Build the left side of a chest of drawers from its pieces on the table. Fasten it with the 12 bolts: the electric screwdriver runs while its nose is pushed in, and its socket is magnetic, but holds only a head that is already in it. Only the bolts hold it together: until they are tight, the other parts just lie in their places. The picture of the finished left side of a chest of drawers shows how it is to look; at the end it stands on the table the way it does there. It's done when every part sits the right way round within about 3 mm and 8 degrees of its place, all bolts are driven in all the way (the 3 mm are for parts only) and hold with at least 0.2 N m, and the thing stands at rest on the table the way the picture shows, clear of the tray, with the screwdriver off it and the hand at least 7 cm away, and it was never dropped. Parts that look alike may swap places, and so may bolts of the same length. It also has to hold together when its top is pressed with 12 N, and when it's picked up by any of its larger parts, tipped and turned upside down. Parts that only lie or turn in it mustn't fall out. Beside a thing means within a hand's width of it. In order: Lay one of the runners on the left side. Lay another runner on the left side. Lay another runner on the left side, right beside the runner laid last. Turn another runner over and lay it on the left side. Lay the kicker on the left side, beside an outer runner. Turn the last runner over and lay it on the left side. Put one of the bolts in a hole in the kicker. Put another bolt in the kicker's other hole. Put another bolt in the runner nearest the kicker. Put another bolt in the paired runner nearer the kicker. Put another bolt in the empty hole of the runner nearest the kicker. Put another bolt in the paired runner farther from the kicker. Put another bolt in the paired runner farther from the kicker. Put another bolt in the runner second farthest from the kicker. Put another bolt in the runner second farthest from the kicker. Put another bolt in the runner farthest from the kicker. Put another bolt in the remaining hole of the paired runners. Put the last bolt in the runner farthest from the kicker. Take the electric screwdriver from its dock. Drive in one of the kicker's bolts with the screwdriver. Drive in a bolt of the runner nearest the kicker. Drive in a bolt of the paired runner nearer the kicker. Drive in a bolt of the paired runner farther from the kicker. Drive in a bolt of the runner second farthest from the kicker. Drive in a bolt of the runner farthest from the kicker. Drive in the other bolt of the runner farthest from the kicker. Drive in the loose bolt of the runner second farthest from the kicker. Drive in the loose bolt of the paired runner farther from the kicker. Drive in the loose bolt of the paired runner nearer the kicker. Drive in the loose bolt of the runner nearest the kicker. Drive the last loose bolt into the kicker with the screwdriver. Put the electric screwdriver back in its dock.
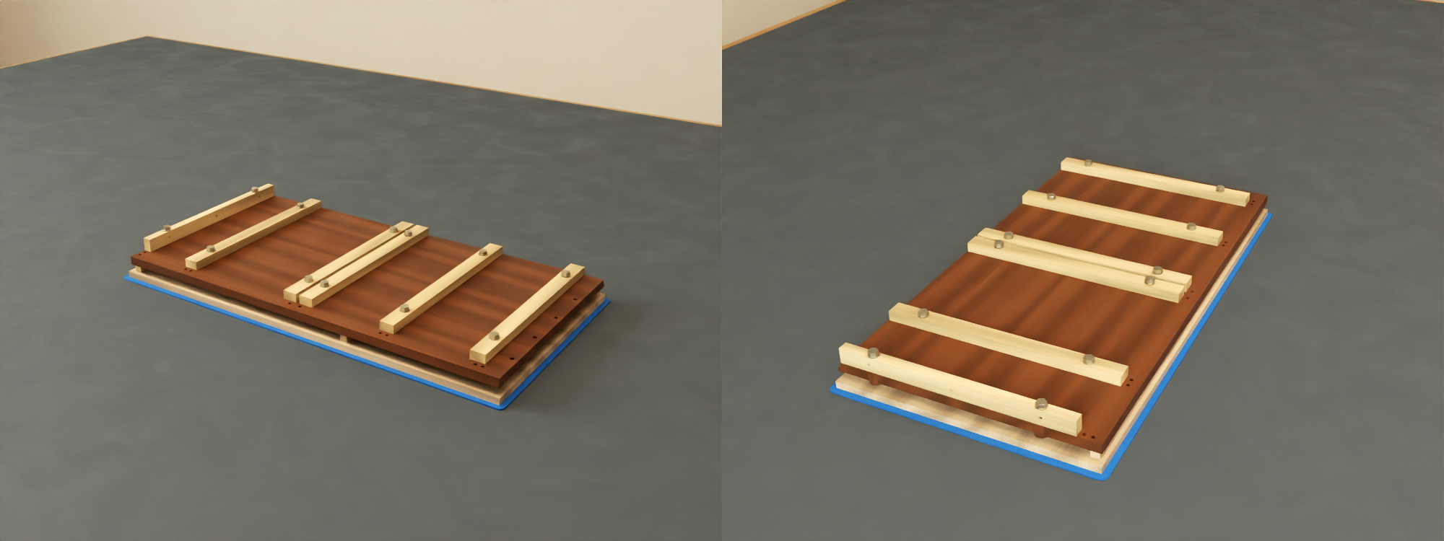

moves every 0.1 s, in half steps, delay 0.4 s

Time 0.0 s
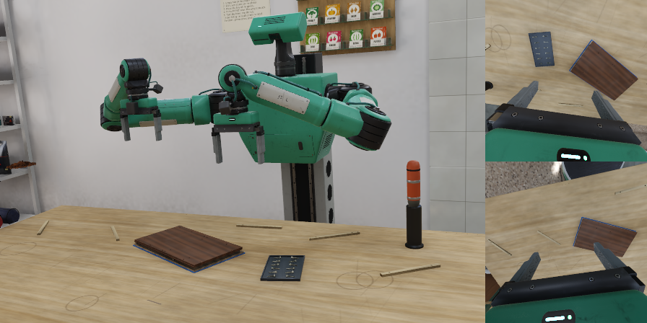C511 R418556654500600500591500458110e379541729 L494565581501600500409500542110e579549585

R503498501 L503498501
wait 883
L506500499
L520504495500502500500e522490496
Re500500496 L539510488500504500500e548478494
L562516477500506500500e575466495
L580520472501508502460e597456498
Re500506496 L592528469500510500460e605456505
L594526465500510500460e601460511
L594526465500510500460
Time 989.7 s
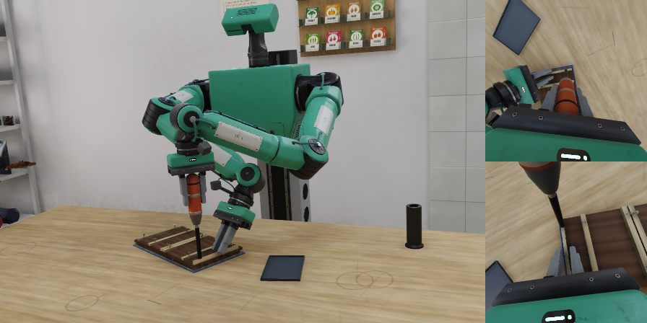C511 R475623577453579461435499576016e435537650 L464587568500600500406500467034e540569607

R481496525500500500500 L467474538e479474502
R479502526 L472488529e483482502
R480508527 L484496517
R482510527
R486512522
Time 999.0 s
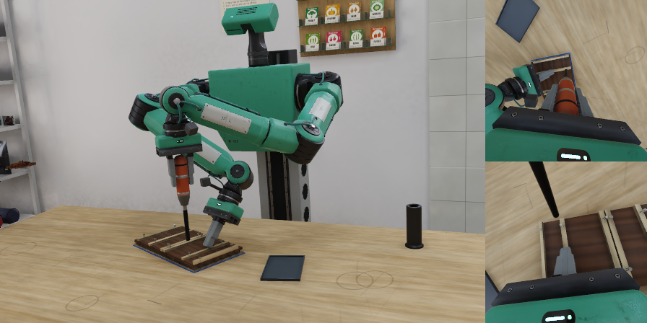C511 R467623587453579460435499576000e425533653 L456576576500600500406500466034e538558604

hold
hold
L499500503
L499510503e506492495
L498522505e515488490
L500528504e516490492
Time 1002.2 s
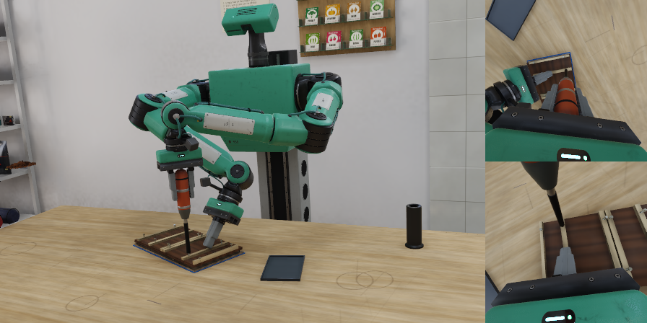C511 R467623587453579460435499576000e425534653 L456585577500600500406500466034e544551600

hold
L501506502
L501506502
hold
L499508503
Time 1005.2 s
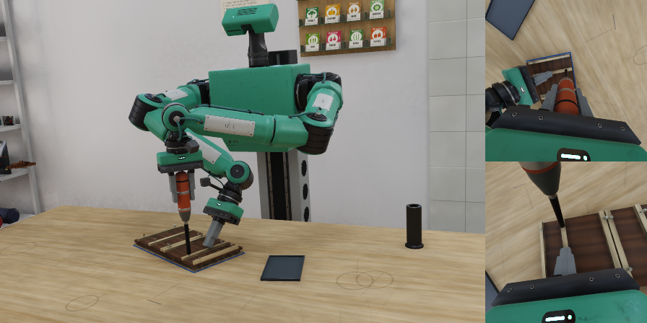C511 R467623587453579460435499576000e425534653 L456587577499600500406500466034e544552600

hold
L502506499501498502500
hold
L501506502
hold
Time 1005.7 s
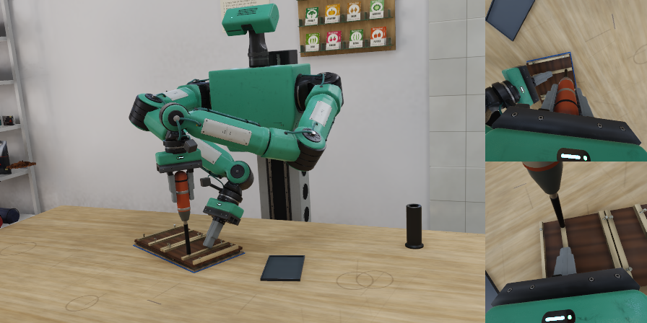C511 R467623587453579460435499576000e425534653 L456587577501600500406500467034e537565606

hold
L500508500
hold
hold
hold
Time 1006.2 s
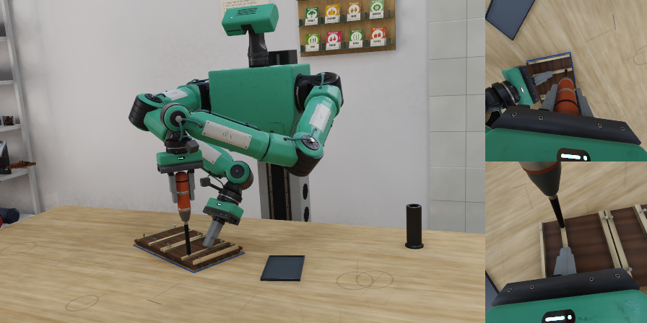C511 R467623587453579460435499576000e425534653 L456587577500600500406500466034e537567607

hold
hold
hold
hold
L501506502
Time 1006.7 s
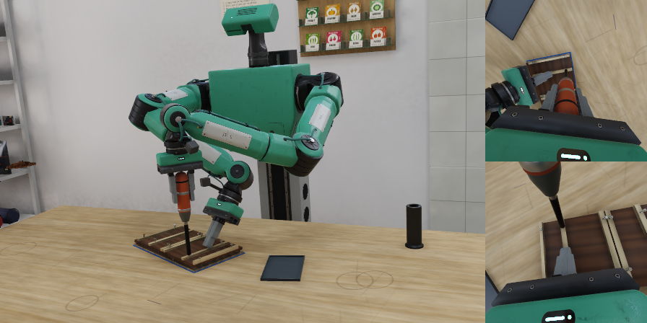C511 R467623587453579460435499576000e425534653 L456587577500600500406500466034e537567607

hold
hold
L500508500
hold
hold
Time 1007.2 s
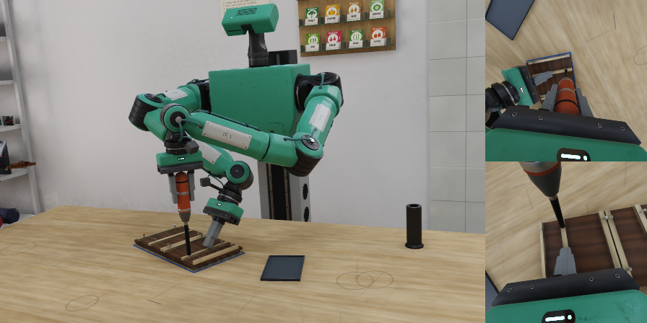C511 R467623587453579460435499576000e425534653 L456587577500600500406500466034e537567607

hold
hold
hold
hold
hold
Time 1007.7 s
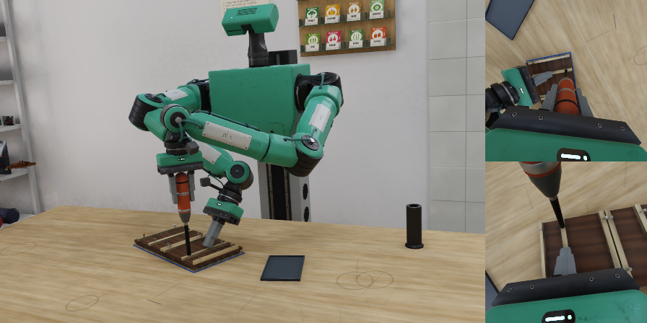C511 R467623587453579460435499576000e425534653 L456588577500600500406500466034e537567607

L501506502
hold
L501508502
hold
hold
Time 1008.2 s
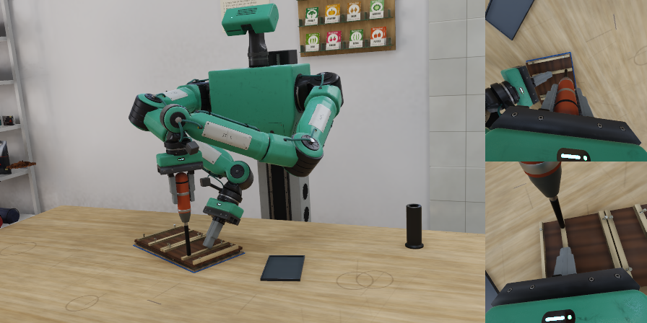C511 R467623587453579460435499576000e425534653 L456588577500600500406500466034e537567607

hold
hold
hold
hold
hold
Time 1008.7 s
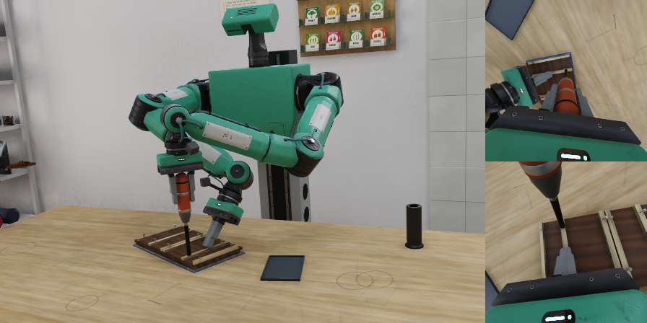C511 R467623587453579460435499576000e425534653 L456588577500600500406500466034e537567607

hold
hold
hold
hold
hold
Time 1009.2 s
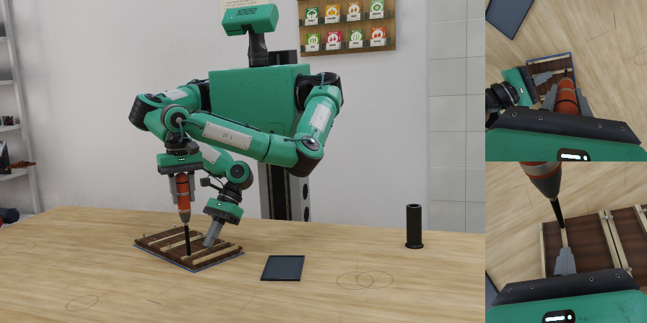C511 R467623587453579460435499576000e425534653 L456588577500600500406500466034e537567607

hold
hold
hold
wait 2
Le483526519
hold
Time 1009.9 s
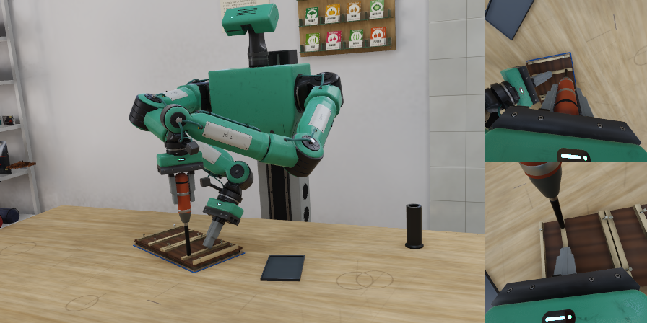C511 R467623587453579460435499576000e425534653 L456588577500600500406500466034e537567607

hold
hold
hold
hold
hold
hold
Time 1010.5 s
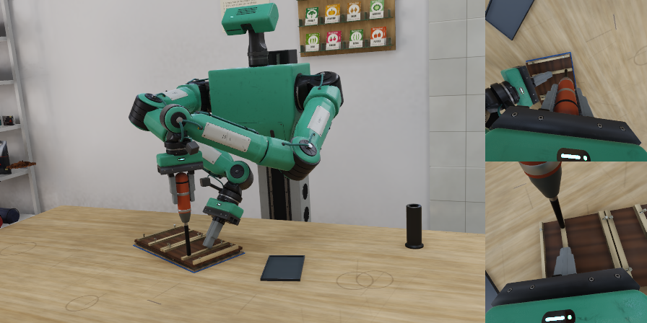C511 R467623587453579460435499576000e425534653 L456588577500600500406500466034e535570609

hold
hold
hold
hold
hold
hold
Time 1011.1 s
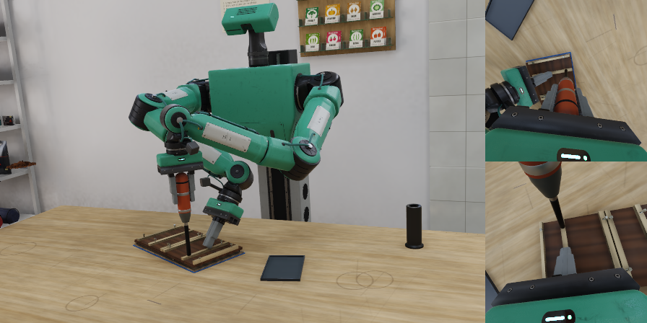C511 R467623587453579460435499576000e425534653 L456588577500600500406500466034e535570609

hold
hold
hold
hold
hold
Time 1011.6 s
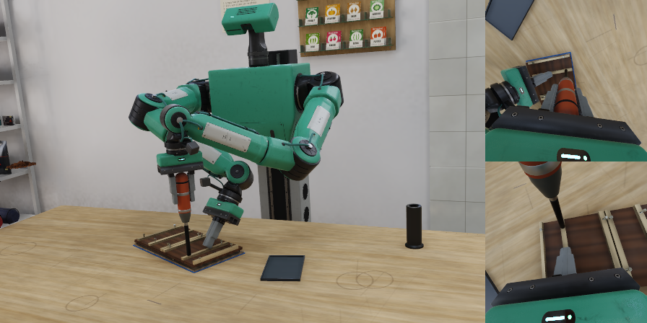C511 R467623587453579460435499576000e425534653 L456588577500600500406500466034e535570609

hold
hold
hold
hold
hold
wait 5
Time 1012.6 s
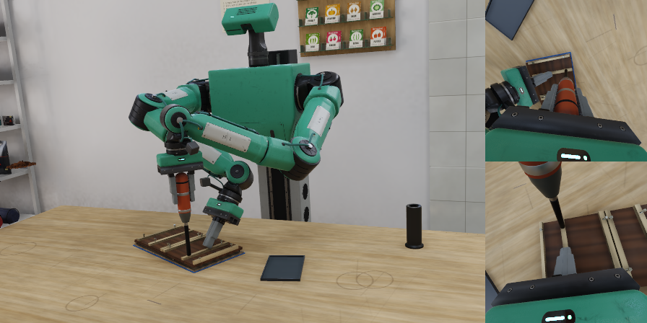C511 R467623587453579460435499576000e425534653 L456588577500600500406500466034e535570609

hold
hold
hold
hold
hold
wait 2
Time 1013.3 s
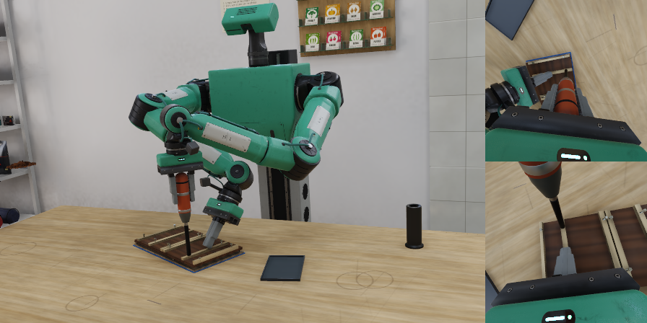C511 R467623587453579460435499576000e425534653 L456588577500600500406500466034e535570609

hold
hold
hold
hold
hold
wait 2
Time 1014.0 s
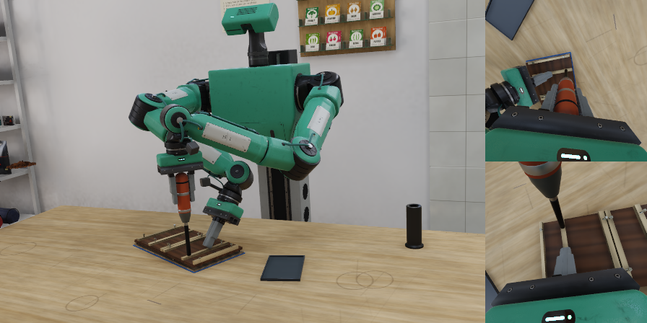C511 R467623587453579460435499576000e425534653 L456588577500600500406500466034e535570609

hold
hold
hold
hold
hold
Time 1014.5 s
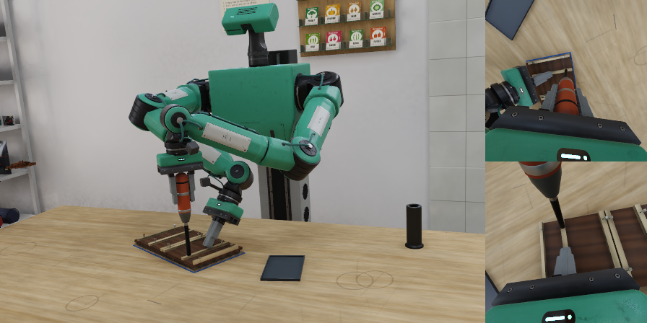C511 R467623587453579460435499576000e425534653 L456588577500600500406500466034e535570609

hold
hold
hold
hold
hold
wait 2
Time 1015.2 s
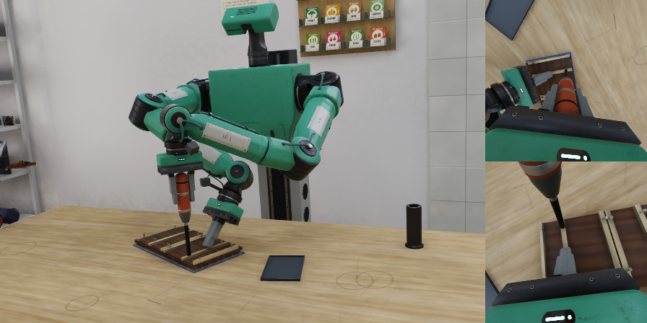C511 R467623587453579460435499576000e425534653 L456588577500600500406500466034e535570609

hold
hold
hold
hold
hold
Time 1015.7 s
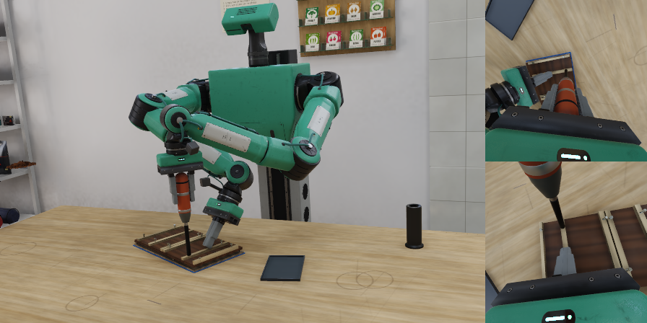C511 R467623587453579460435499576000e425534653 L456588577500600500406500466034e535570609

hold
hold
hold
R498496505 L500500500
R496482506 L500486500e505484491
R482474522 L496470506e506468484
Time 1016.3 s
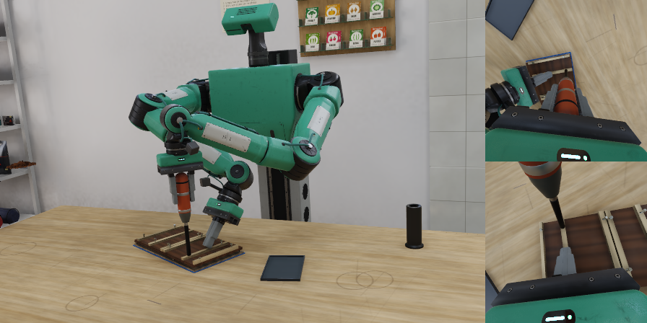C511 R467623587453579460435499576000e425534653 L456588577500600500406500466034e535570609

R464480549 L491454513e501458484
R452490566 L474448533e490448485
R445498571e442482526 L456460552e481442489
R455508559 L450474558e476444496
R471514536 L452482552e475450499
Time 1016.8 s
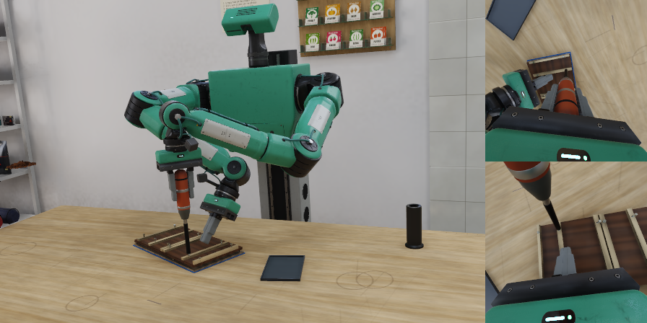C511 R465621589453579460435499576000e422531654 L456586577500600501406500466034e536567607

R486516518 L462490541503500501500e478462500
R495512504 L477496527e483476502
R499506498 L488496517
R500506500
hold
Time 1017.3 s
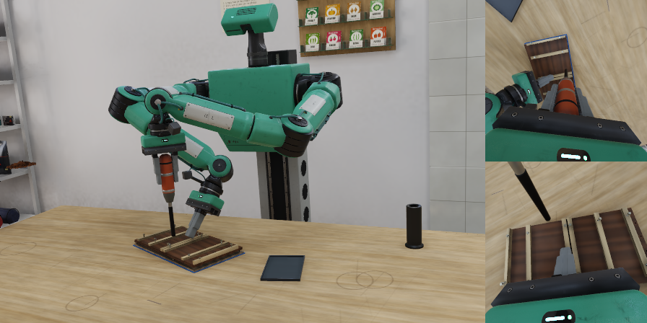C511 R453622605453579460435500576000e409527660 L444577590500600500406500466034e531553605

hold
hold
hold
hold
hold
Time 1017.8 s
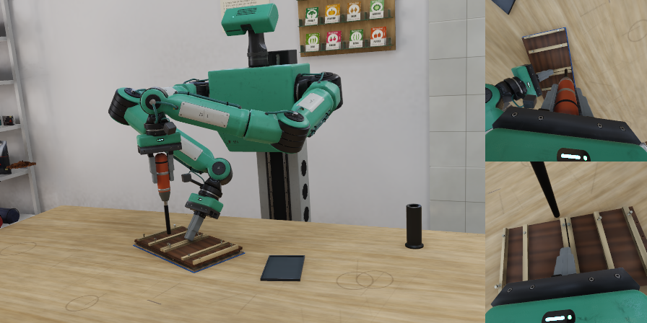C511 R452623604453579460435499576000e408528660 L441577593500600501406500466034e529550605

hold
hold
hold
hold
hold
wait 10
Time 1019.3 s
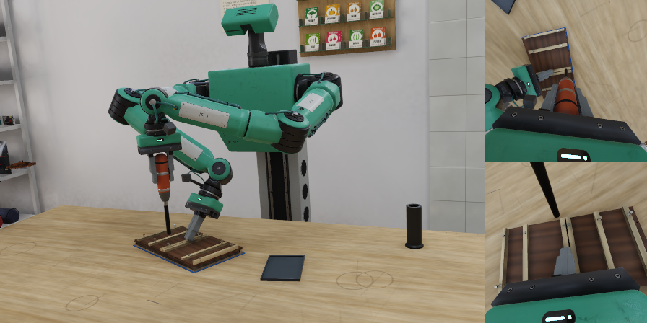C511 R452623604453579460435499576000e408528660 L441577593500600501406500466034e529550605

hold
hold
hold
hold
hold
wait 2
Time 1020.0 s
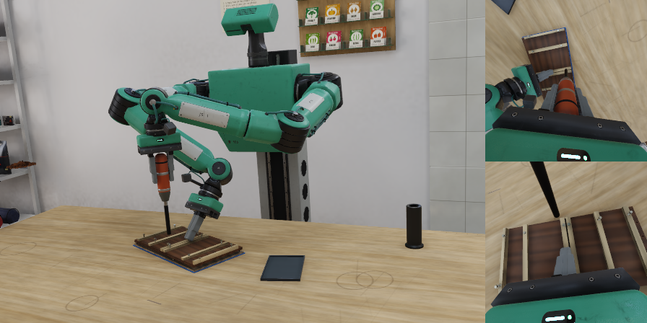C511 R452623604453579460435499576000e408528660 L441577593500600501406500466034e529550605

hold
hold
hold
hold
hold
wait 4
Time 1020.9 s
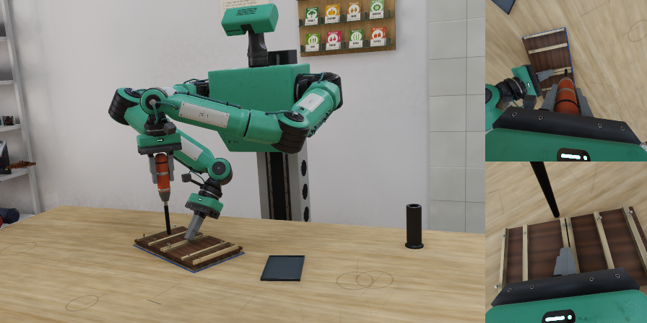C511 R452623604453579460435499576000e408528660 L441577593500600501406500466034e529550605

hold
hold
hold
hold
hold
